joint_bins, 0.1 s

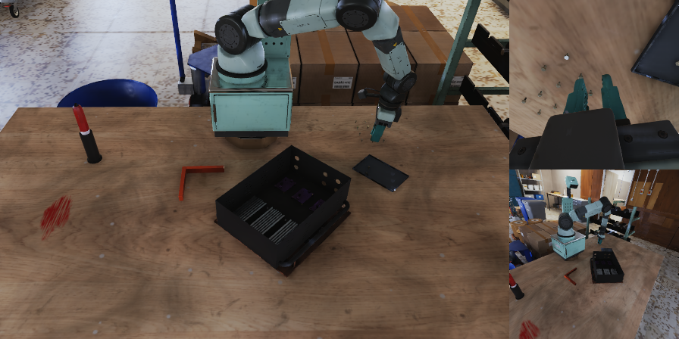R joints -56 62 33 102 -49 40 44, 78 417 46, -3 -12 -99, 97 -26 0, 22. Camera 1176 1 897, -74 1 -67, 1 100 0

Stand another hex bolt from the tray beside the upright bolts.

130 131 131 122 129 139 111 60
